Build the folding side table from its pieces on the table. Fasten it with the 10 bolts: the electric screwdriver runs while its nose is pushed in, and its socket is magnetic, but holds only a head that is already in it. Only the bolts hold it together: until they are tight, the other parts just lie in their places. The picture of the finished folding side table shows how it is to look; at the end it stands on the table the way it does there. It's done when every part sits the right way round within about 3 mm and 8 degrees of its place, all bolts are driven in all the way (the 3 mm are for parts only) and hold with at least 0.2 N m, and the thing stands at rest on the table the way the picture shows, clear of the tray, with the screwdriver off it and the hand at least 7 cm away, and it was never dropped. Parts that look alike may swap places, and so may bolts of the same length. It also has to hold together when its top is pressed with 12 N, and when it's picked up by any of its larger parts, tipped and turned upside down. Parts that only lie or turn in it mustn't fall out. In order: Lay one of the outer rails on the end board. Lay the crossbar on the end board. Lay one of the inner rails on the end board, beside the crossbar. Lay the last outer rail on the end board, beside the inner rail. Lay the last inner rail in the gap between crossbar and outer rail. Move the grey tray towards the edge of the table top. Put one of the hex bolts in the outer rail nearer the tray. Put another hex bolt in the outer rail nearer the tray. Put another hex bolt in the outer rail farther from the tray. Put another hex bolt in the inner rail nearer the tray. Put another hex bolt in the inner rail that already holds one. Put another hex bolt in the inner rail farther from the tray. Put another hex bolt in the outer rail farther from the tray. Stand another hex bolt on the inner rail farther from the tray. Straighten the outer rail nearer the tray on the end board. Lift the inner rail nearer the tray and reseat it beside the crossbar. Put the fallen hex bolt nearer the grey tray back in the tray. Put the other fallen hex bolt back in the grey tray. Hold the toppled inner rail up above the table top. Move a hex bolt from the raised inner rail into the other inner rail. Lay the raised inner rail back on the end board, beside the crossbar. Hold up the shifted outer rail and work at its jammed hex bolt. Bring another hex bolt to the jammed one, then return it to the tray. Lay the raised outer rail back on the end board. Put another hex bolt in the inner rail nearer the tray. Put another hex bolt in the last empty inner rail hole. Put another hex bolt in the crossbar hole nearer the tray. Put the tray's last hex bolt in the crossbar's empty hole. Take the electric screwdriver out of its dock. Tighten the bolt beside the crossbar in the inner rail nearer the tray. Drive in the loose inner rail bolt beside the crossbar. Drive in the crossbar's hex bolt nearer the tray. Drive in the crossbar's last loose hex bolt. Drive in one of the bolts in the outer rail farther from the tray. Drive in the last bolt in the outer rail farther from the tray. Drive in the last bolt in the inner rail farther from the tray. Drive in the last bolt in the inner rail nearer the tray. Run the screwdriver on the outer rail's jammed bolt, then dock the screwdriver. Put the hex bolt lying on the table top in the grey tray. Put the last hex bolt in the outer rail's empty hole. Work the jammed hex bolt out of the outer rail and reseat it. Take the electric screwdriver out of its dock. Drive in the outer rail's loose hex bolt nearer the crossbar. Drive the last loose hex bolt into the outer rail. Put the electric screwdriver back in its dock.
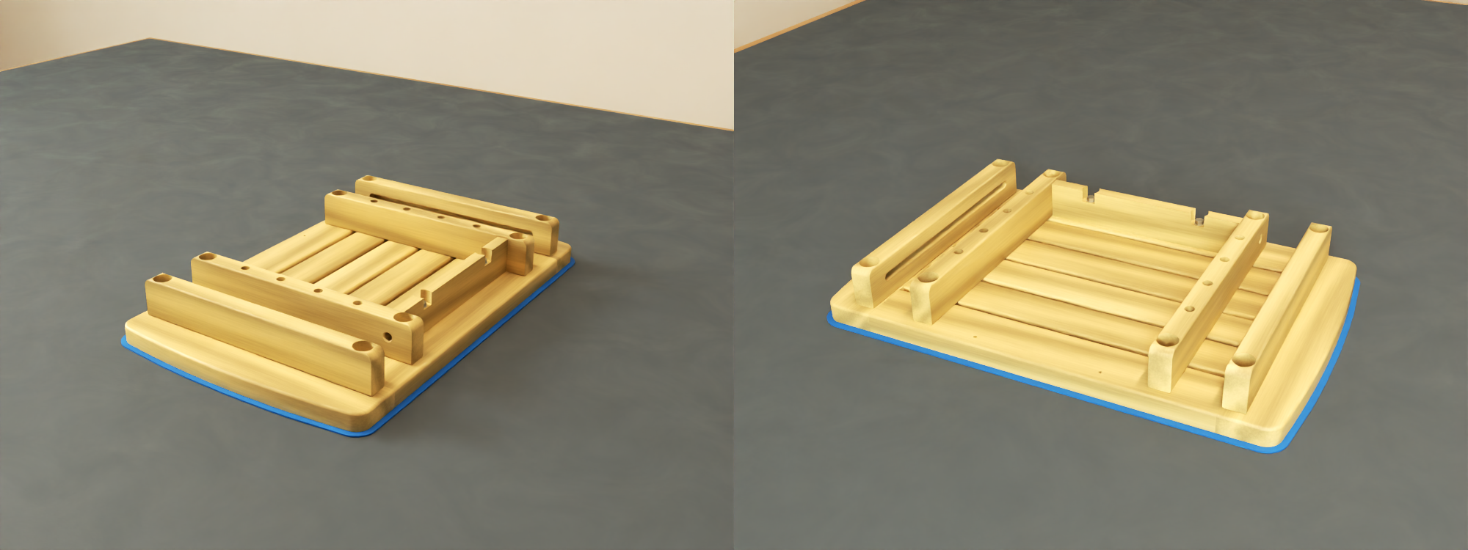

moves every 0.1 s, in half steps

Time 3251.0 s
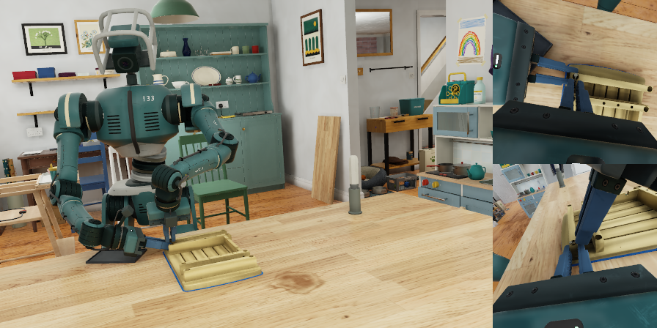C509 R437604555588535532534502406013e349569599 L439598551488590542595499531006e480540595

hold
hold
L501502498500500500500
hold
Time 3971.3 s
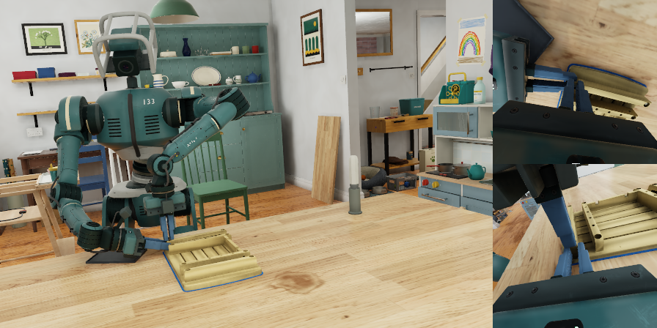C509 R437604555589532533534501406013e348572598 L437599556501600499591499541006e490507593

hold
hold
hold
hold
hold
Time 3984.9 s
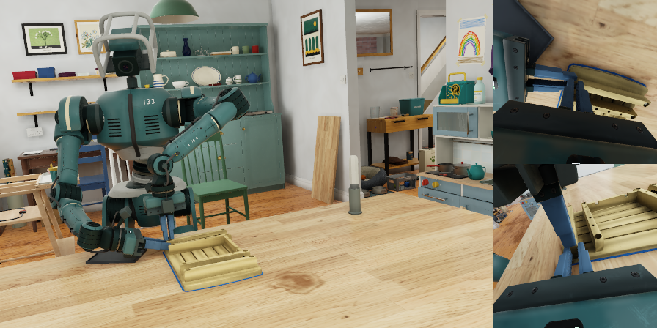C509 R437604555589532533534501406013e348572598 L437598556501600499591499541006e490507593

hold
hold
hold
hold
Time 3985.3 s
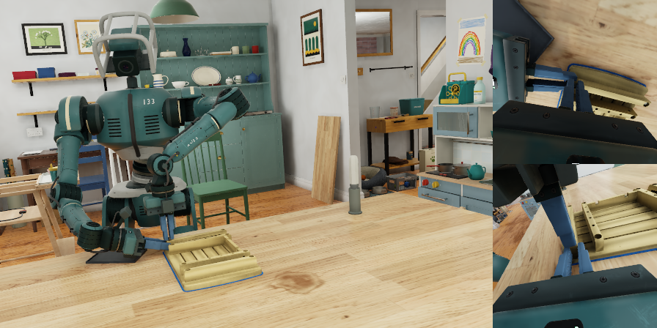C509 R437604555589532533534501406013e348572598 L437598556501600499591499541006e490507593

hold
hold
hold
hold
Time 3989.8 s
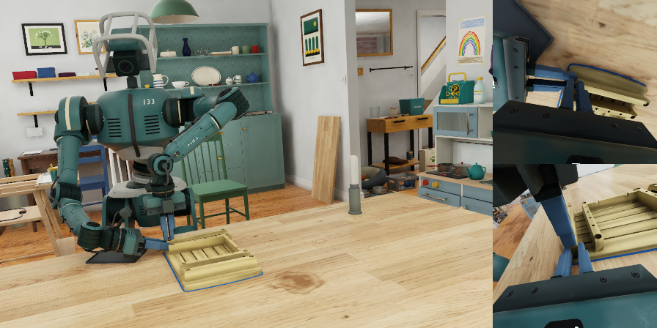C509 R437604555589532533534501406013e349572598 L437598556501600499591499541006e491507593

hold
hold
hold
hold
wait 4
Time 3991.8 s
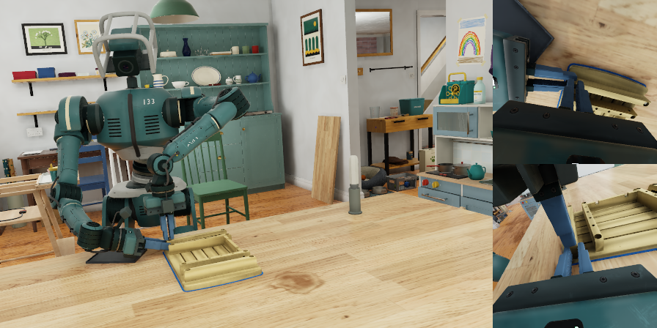C509 R437604555589532533534501406013e349572598 L437598556501600499591499541006e491507593

hold
hold
hold
hold
hold
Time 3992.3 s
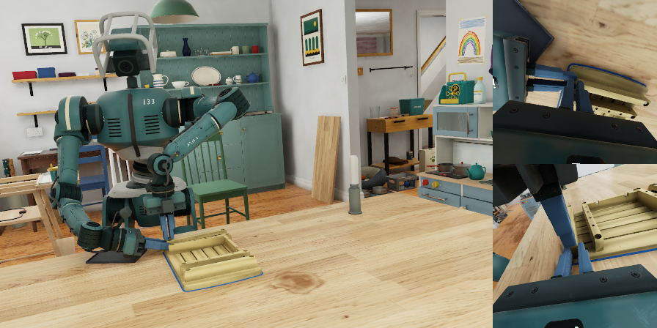C509 R437604555589532533534501406013e349572598 L437598556501600499591499541006e491507593

hold
hold
hold
hold
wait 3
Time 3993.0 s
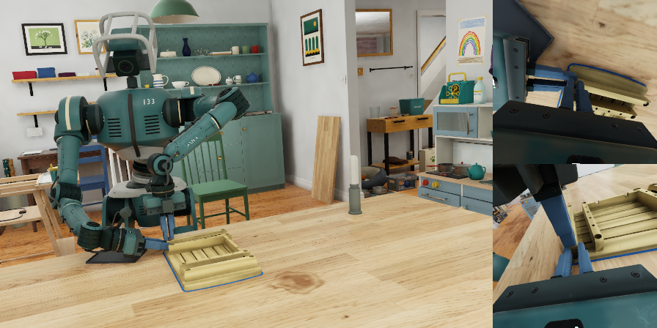C509 R437604555589532533534501406013e349572598 L437598556501600499591499541006e491507593

hold
hold
hold
hold
hold
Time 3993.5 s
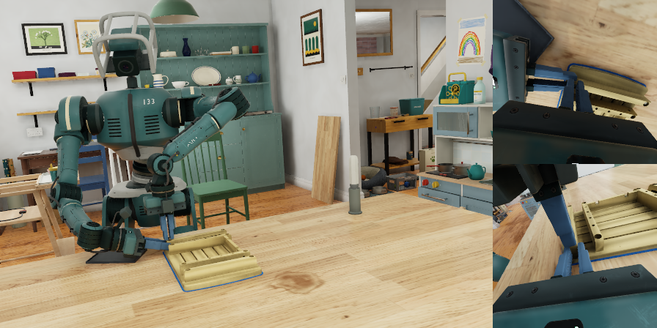C509 R437604555589532533534501406013e349572598 L437598556501600499591499541006e491507593

hold
hold
R496514502
hold
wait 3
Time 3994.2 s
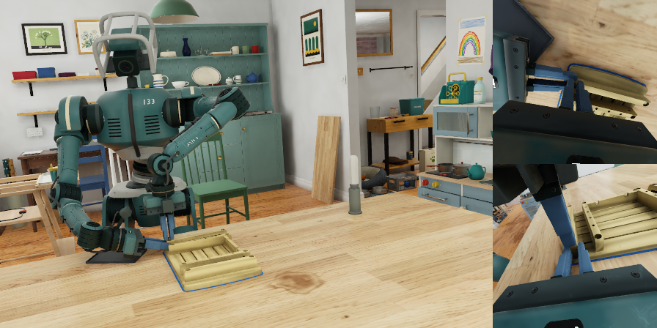C509 R437604555589532533534501406013e348572598 L437598556501600499591499541006e491507593

hold
hold
hold
hold
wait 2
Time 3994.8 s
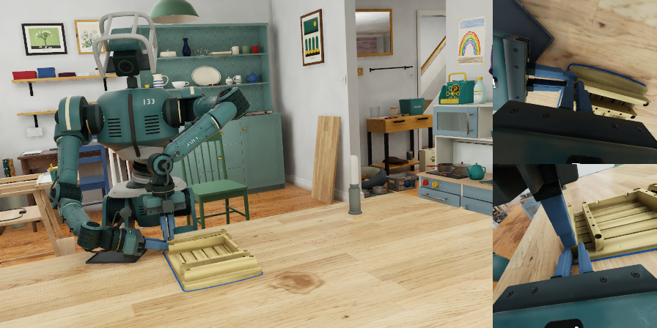C509 R437604555589532533534501406013e348572598 L437598556501600499591499541006e491507593

hold
hold
hold
hold
hold
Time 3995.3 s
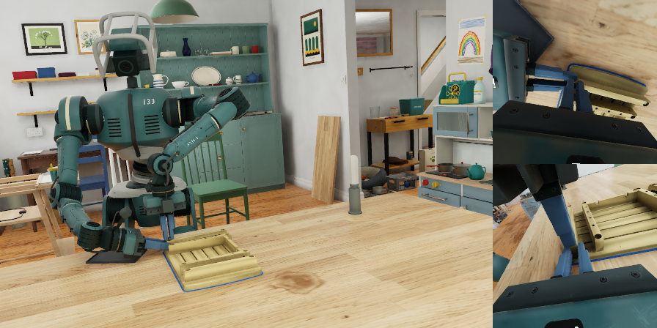C509 R437604555589532533534501406013e348572598 L437598556501600499591499541006e491507593

hold
hold
hold
hold
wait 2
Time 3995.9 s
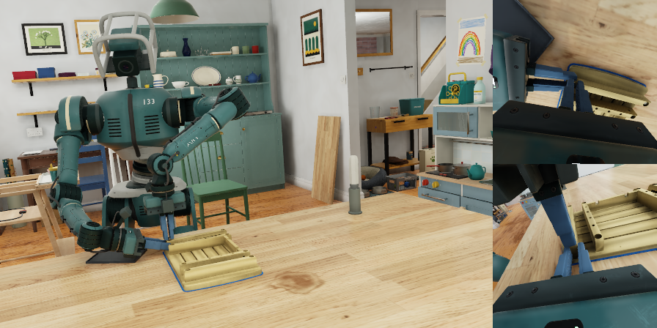C509 R437604555589532533534501406013e348572598 L437598556501600499591499541006e491507593

hold
hold
hold
hold
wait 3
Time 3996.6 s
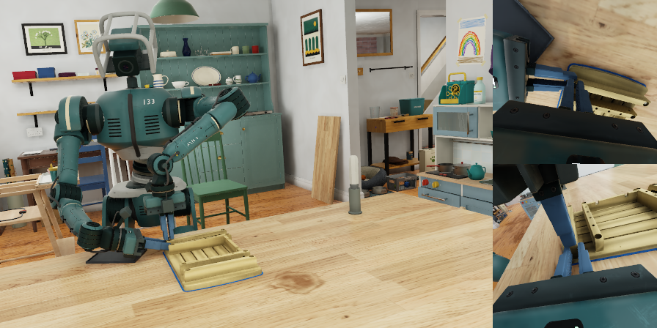C509 R437604555589532533534501406013e348572598 L437598556501600499591499541006e491507593

hold
hold
hold
hold
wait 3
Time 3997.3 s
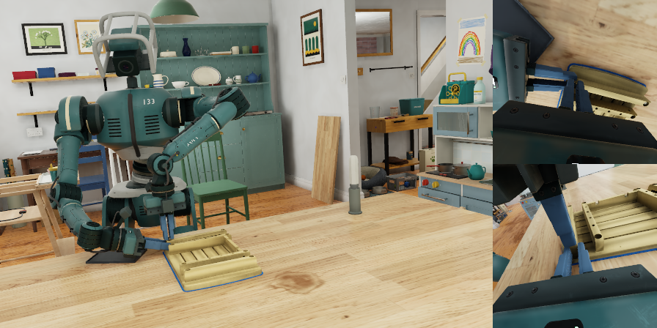C509 R437604555589532533534501406013e348572598 L437598556501600499591499541006e491507593

hold
hold
hold
hold
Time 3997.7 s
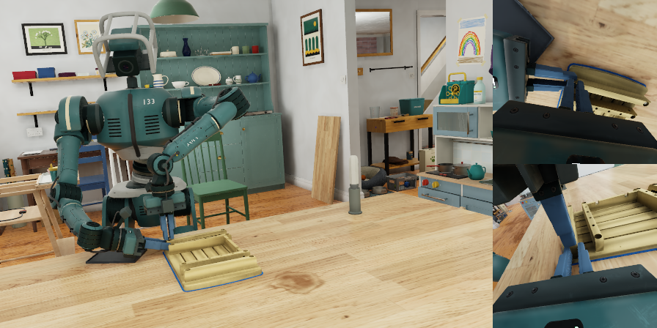C509 R437604555589532533534501406013e348572598 L437598556501600499591499541006e491507593

hold
hold
hold
hold
hold
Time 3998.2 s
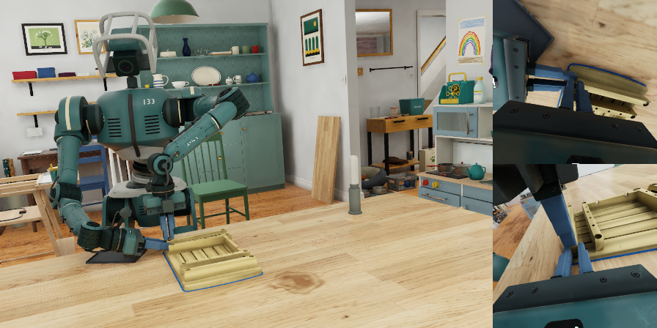C509 R437604555589532533534501406013e348572598 L437598556501600499591499541006e491507593

hold
hold
hold
hold
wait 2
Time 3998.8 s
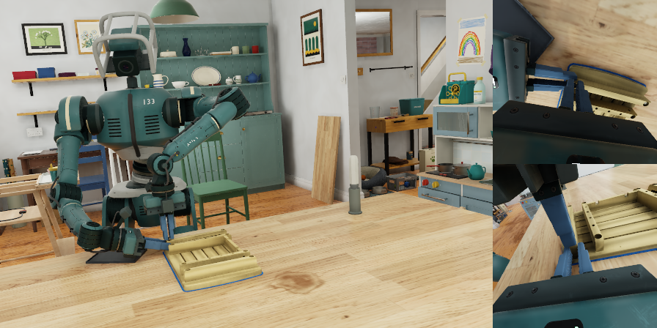C509 R437604555589532533534501406013e348572598 L437598556501600499591499541006e491507593

hold
hold
hold
hold
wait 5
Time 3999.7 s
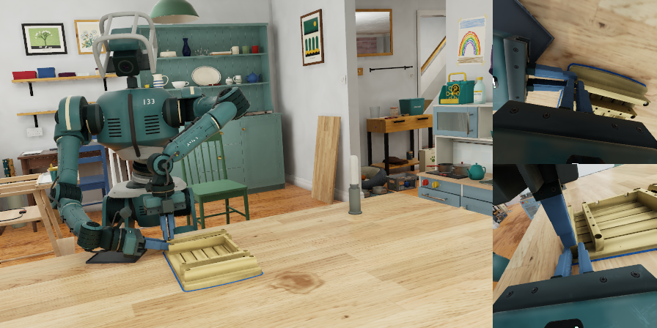C509 R437604555589532533534501406013e348572598 L437598556501600499591499541006e491507593

L500494500
hold
hold
hold
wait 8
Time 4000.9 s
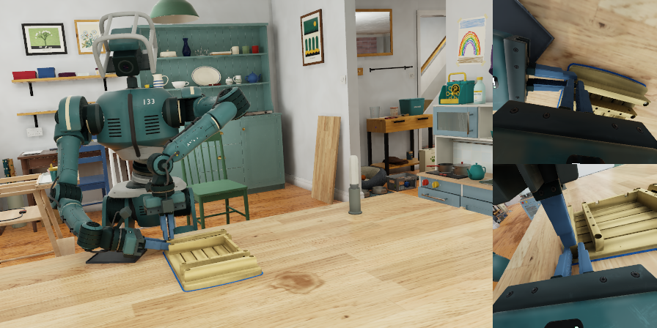C509 R437604555589532533534501406013e348572598 L437598556501600499591499541006e491507593

hold
hold
hold
hold
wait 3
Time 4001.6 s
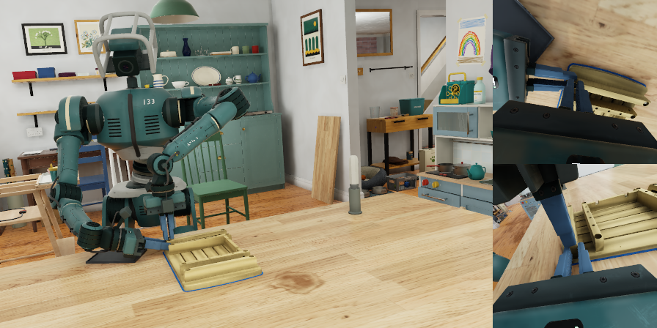C509 R437604555589532533534501406013e348572598 L437598556501600499591499541006e491507593

hold
hold
hold
hold
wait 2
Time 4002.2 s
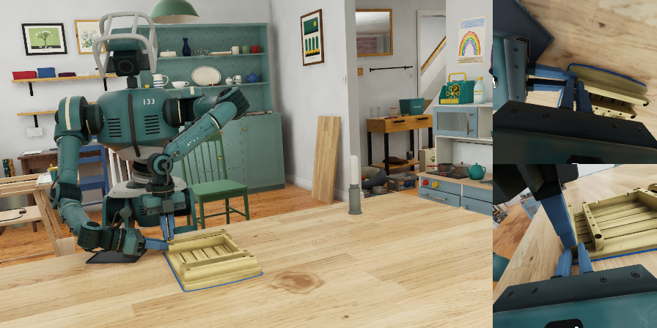C509 R437604555589532533534501406013e348572598 L437598556501600499591499541006e491507593

hold
hold
hold
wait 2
L500494500
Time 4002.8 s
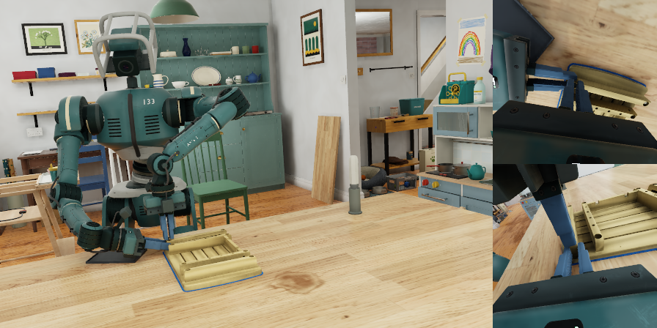C509 R437604555589532533534501406013e348572598 L437598556501600499591499541006e491507593

hold
hold
hold
hold
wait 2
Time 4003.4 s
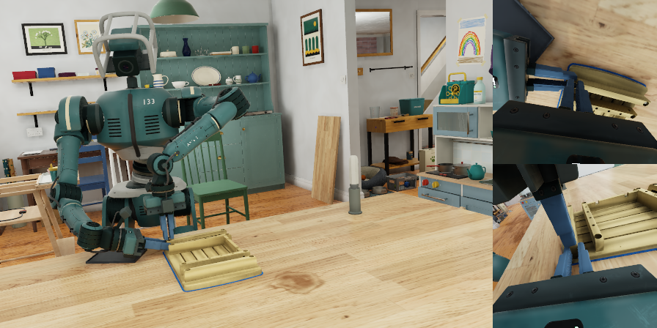C509 R437604555589532533534501406013e348572598 L437598556501600499591499541006e491507593

hold
hold
hold
hold
hold
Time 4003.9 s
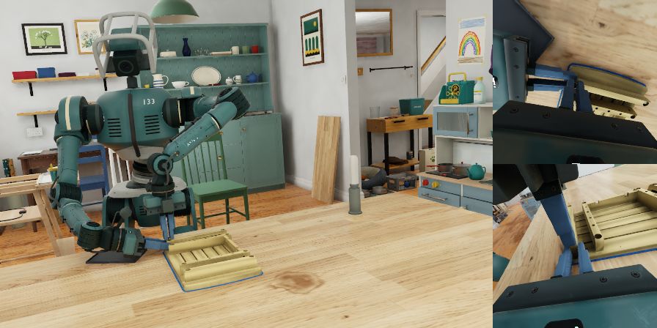C509 R437604555589532533534501406013e348572598 L437598556501600499591499541006e491507593

hold
hold
hold
hold
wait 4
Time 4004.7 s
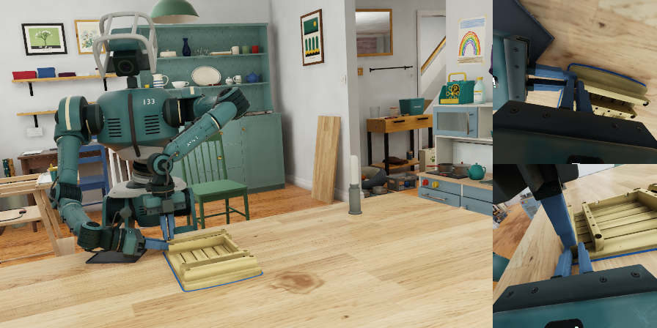C509 R437604555589532533534501406013e348572598 L437598556501600499591499541006e491507593

hold
hold
hold
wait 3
L500494500
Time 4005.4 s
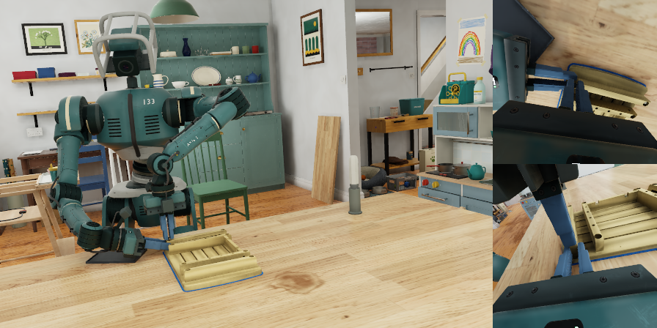C509 R437604555589532533534501406013e348572598 L437598556501600499591499541006e491507593

hold
hold
R497516500
hold
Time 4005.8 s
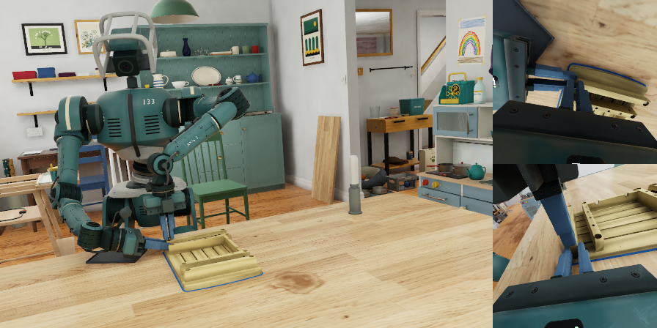C509 R437604555589532533534501406013e348572598 L437598556501600499591499541006e491507593

hold
L501494498
hold
hold
hold
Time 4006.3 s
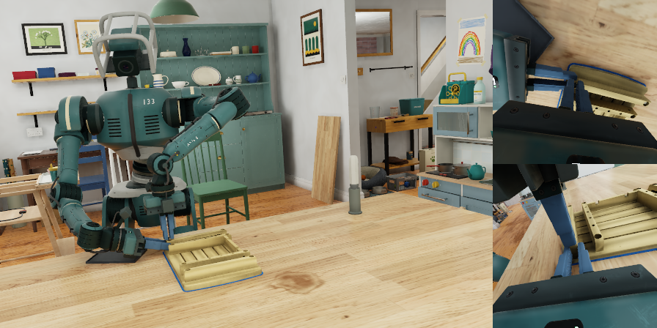C509 R437604555589532533534502406013e349572598 L437598556501600499591499541006e491507593

hold
hold
hold
hold
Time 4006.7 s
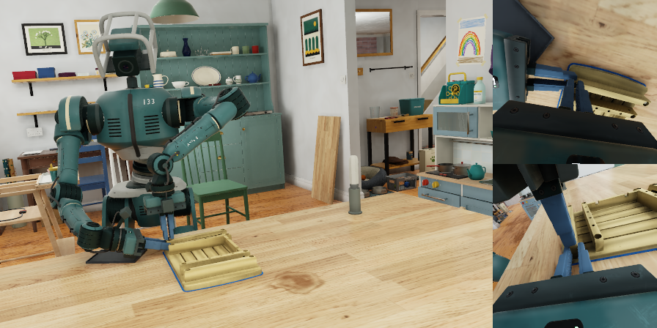C509 R437604555589532533534502406013e349572598 L437598556501600499591499541006e491507593

hold
hold
hold
L500494500500500500500
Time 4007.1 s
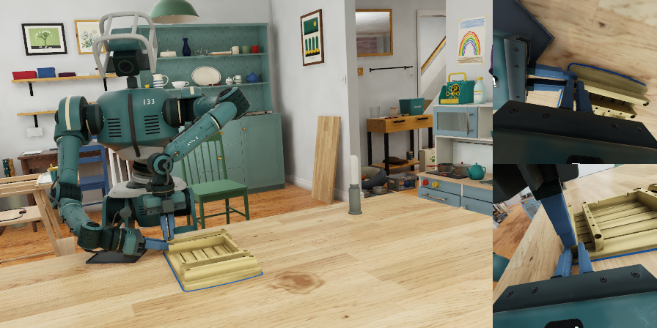C509 R437604555589532533534502406013e349572598 L437598556501600499591499541006e491507593

hold
hold
hold
hold
hold
